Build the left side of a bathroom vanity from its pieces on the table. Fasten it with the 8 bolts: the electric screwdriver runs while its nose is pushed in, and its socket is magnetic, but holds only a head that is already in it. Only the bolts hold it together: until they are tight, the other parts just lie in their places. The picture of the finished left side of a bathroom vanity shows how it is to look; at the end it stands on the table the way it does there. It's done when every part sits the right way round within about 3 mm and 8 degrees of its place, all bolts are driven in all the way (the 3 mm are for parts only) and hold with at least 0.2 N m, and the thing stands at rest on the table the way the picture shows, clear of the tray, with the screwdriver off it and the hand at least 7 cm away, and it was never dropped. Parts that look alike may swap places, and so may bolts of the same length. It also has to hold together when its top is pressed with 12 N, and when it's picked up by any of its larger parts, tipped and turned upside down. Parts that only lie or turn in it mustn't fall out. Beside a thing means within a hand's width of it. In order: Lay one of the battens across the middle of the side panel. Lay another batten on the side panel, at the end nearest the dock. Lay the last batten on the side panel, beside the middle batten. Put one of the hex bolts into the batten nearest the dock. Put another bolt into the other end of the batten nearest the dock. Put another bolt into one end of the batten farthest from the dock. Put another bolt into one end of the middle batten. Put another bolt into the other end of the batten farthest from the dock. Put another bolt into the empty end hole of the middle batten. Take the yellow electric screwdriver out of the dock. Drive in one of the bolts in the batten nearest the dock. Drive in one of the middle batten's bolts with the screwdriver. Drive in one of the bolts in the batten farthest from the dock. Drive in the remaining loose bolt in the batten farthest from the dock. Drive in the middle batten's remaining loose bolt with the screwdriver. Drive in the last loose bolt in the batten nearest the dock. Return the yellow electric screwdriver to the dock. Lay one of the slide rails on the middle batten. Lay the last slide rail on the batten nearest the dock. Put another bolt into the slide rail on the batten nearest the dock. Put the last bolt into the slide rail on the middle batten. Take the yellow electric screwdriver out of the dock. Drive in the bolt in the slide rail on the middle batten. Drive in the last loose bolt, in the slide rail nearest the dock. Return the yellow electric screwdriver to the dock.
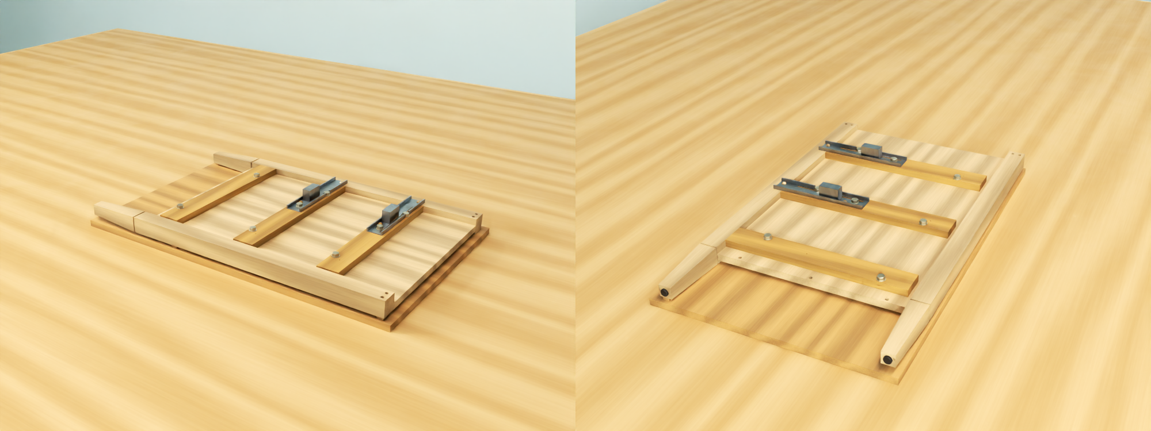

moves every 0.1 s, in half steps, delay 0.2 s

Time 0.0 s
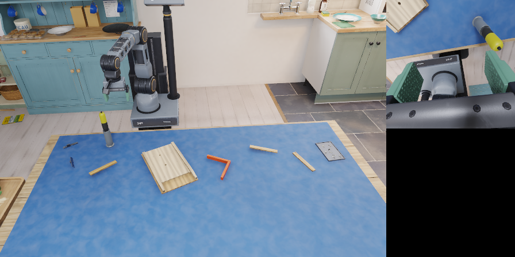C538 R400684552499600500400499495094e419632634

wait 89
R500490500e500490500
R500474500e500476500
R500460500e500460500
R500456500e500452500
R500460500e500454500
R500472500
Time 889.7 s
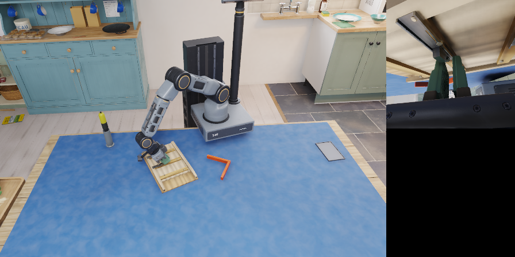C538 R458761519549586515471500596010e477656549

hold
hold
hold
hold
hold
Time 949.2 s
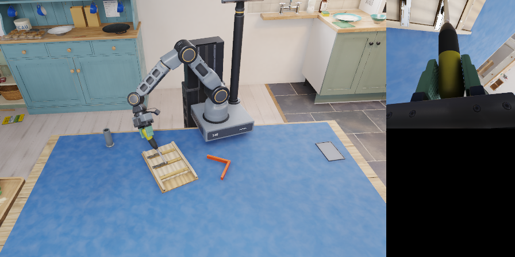C538 R436725527526582449578451461032e487634576

hold
R500500500
hold
hold
hold
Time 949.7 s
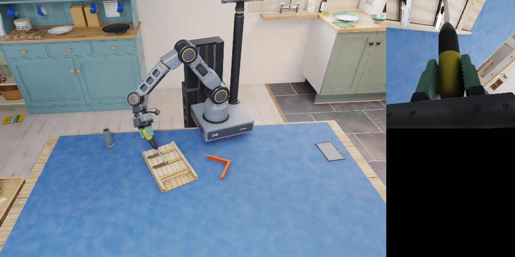C538 R436725527526582449578451461032e487634576

hold
R500494503
R500482503
R502466504503498502500
R505454504505500507500
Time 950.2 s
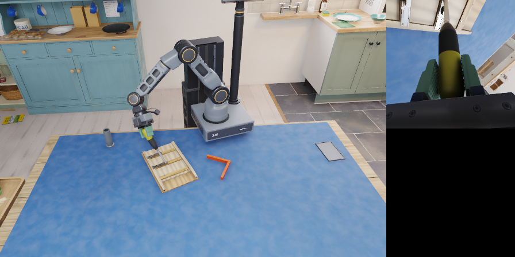C538 R436725527526582450578451461032e487634576

R511450509506500512500
R518452516509500520500
R522458520511500524500
R525468520513500528500
R524480519513498528500
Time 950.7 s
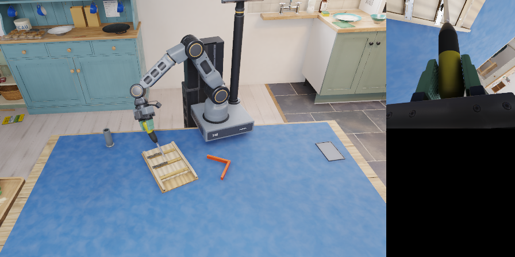C538 R438714529518587455583462459032e497628579

R522488517513498526500
R518496516513500523500
R516504512511500521500
R514512511509500517500
R511520509506500512500
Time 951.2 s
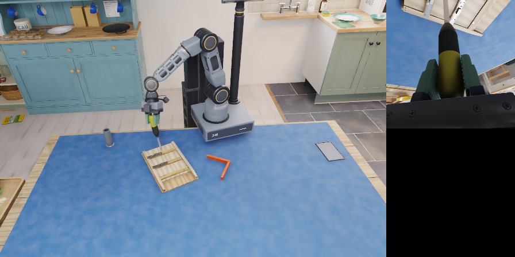C538 R444709534496594466589488456032e513622585

R508522506504500508500
R505522504
R503516502
R502508501
R500500500
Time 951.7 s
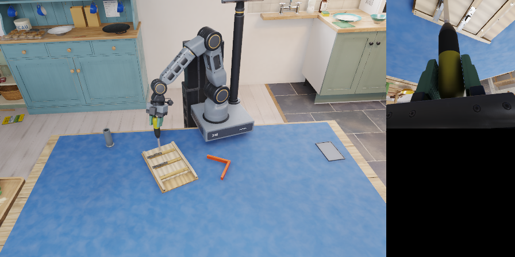C538 R447714535486595471590500456032e516622585

hold
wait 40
R498502499
R496508499
R494510498
R497510500
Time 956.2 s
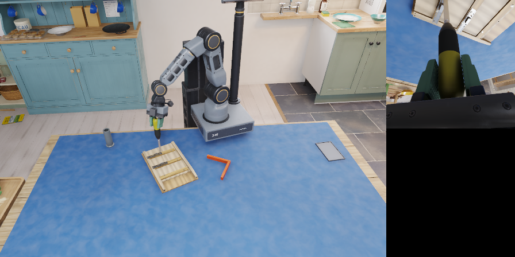C538 R447715535486595471590500456032e515622585

R500512500
R500512500
R500514500
hold
hold
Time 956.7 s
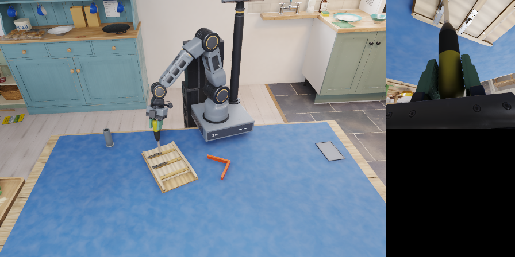C538 R446718535486595471590500456032e513622584

hold
R500510497
hold
hold
R500510500
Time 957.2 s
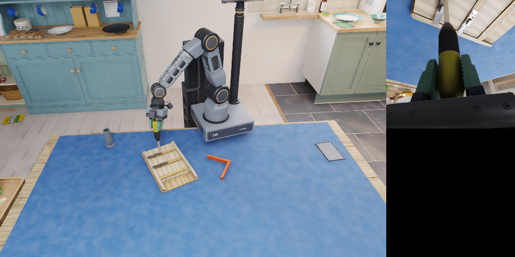C538 R446719535486595471590500456032e513623584

hold
hold
R500510500
hold
R502510501
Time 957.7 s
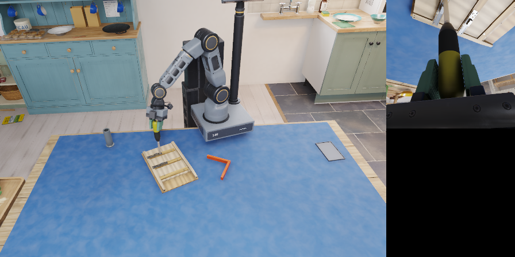C538 R446719535486595471590500456032e512623584

R502510501
hold
hold
hold
hold
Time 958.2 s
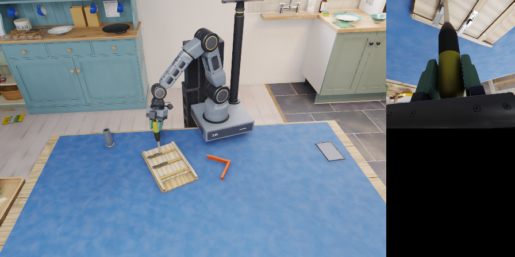C538 R446720535486594470590500456032e512623583

hold
hold
R500510500
hold
R500512500
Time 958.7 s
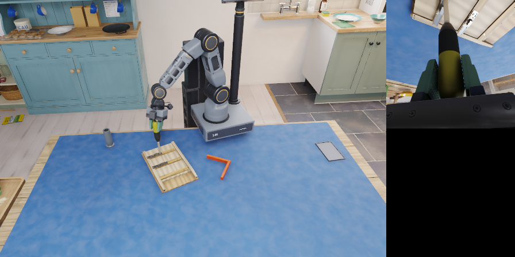C538 R446720535486594470590500456032e512623583

hold
hold
R502512501
hold
R500514500
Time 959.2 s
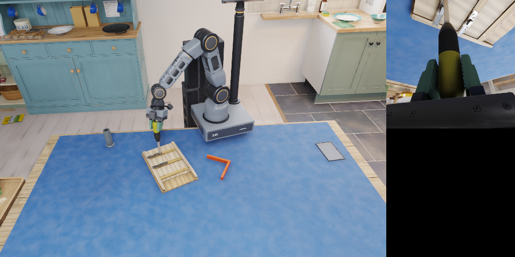C538 R446720535486595470590500456032e512623583

hold
hold
hold
hold
hold
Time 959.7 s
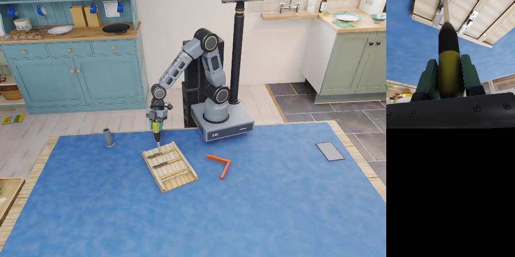C538 R446720535486595470590499456032e512623583

hold
hold
hold
hold
R502512501
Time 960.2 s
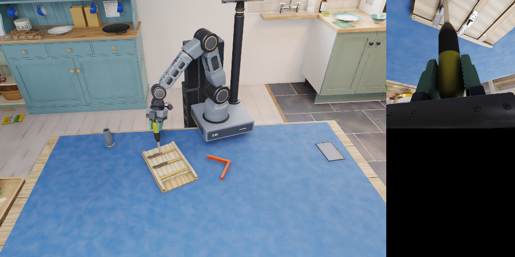C538 R446720535486595470590500456032e512623583

R502514501
hold
R500512500
hold
R500512500
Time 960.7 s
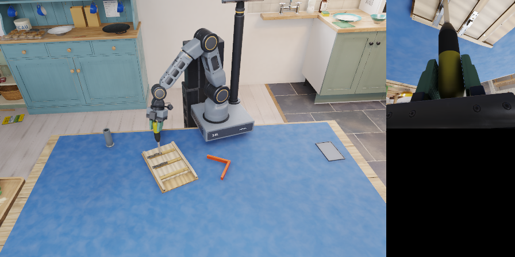C538 R446721535486594470590500456032e512623583

hold
hold
hold
hold
hold
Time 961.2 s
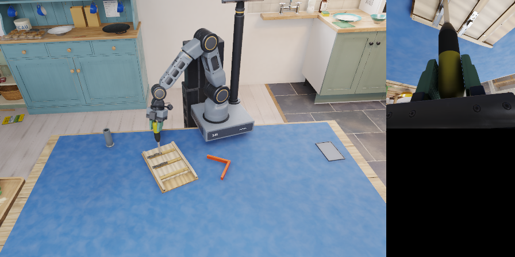C538 R446721535486594470590500456032e511623583

hold
hold
hold
R500508500
R500504500500500500500
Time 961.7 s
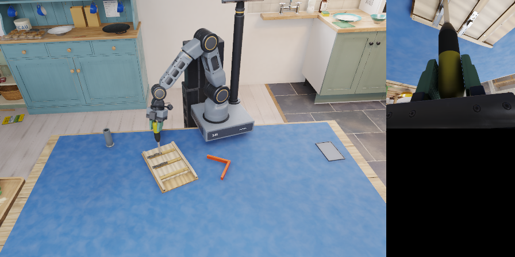C538 R446721535486594470590500456032e511623583

R499500502
R495500503500500497500
R485504509495500491500
R474508513492500484500
R468506515492500478500
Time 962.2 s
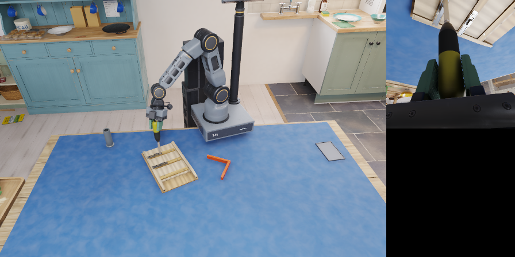C538 R445720535487594470590498457032e512623583

R462510516490500477500
R461514517489500476500
R461516517489502476500
R462520516489502476500
R466520517489500479500
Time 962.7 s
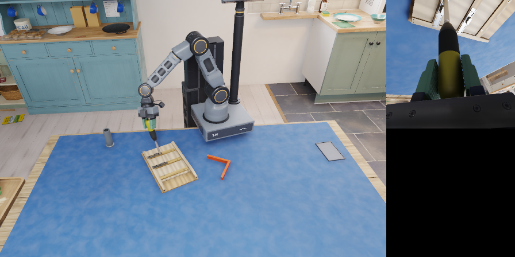C538 R438721539503592462588479458032e499627582

R469520516491500480500
R474518513492500484500
R481518511494500488500
R488514506496500492500
R496508502
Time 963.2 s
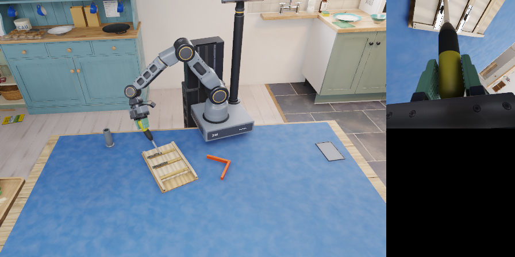C538 R428724544524584451580454461032e484634583

R500502500
R503498500
R503498500
hold
hold
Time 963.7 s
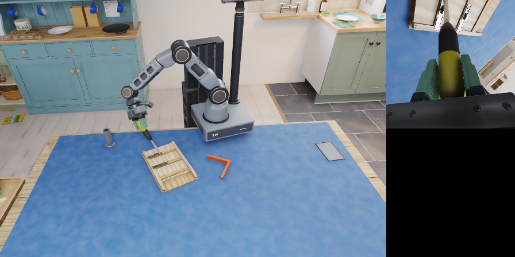C538 R426725545528582450578450462032e481636583

hold
hold
hold
hold
hold
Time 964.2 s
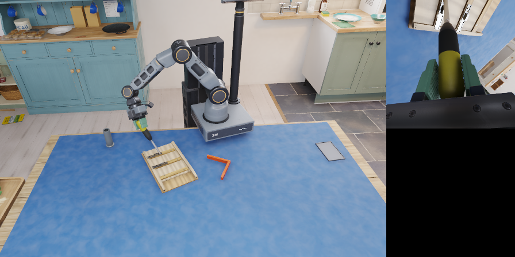C538 R427725545527582450578451462032e481636583

hold
hold
hold
hold
hold
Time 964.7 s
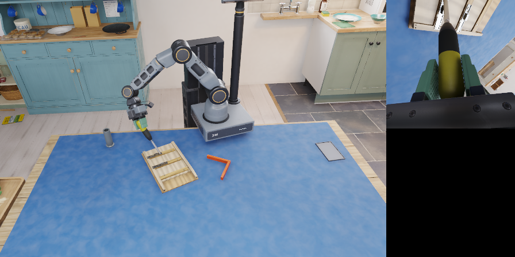C538 R427725545527582450578451462032e481636583

hold
hold
hold
hold
hold
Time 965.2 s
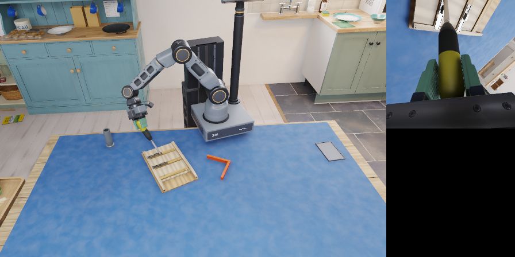C538 R427725545527582450578451462032e481636583

hold
hold
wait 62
R502498501
R502496501
R502494501
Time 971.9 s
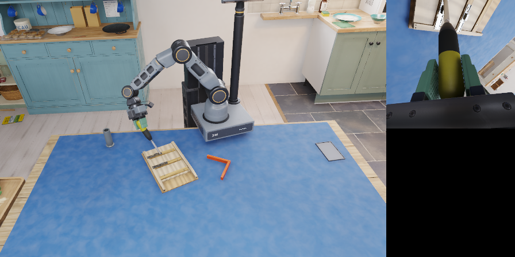C538 R427725545527582450578451462032e481636583

R500492500
R500492500501500498500
hold
hold
hold
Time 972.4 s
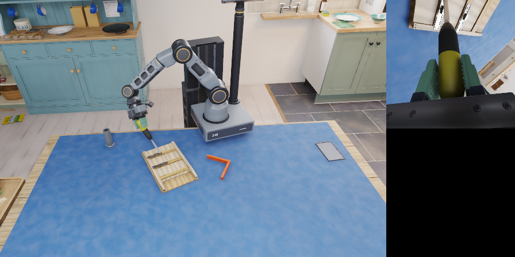C538 R427724545527582450578451462032e482636583

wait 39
R500494500
R500482500
R499464502
R493450505500502503500
R484438510502504504500
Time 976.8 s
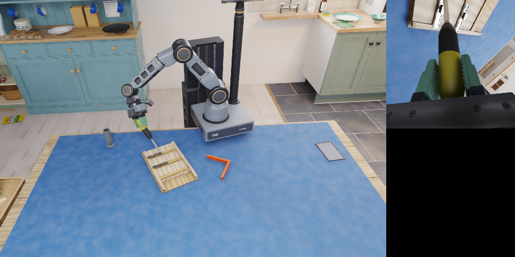C538 R427722545527582451578451461032e482635583

R468428515505508507500
R453422521508514509500
R437420524511518511500
R425424527512520514500
R418436530515520517500
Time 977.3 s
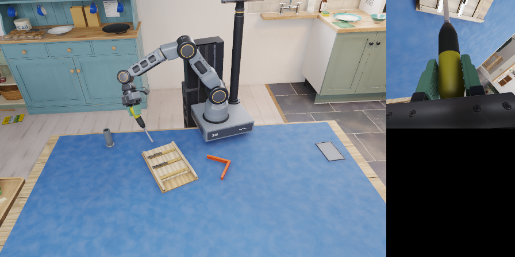C538 R418704549518586453577458453032e487632585

R416446533516522518500
R414454531515524520500
R412464530515526520500
R412474527515526520500
R413484526515524520500
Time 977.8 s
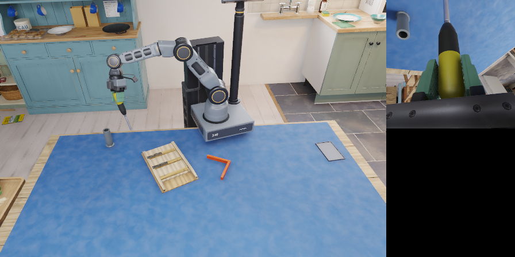C538 R396689557495593464571478433032e483635586

R419496522515520517500
R428506517512516514500
R446518511509512512500
R464524507505510509500
R479524504
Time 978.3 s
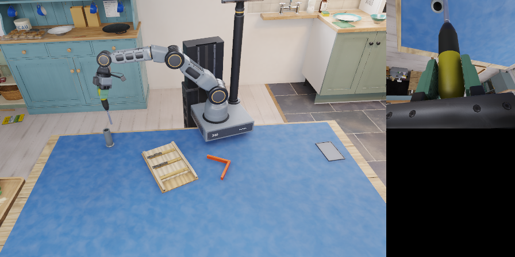C538 R375687564476595479559497419032e472644585

R492520501502502501500
R497512500
hold
hold
hold
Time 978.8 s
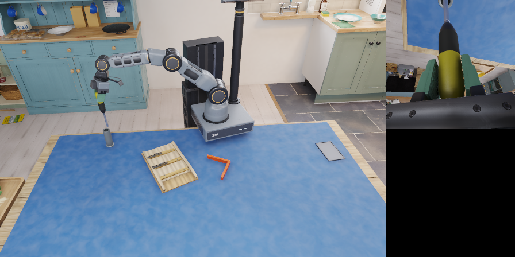C538 R371692564473595482556500417032e469647584

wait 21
R494504495
R486516489500500503500
R487536490
R495550496
R500560500
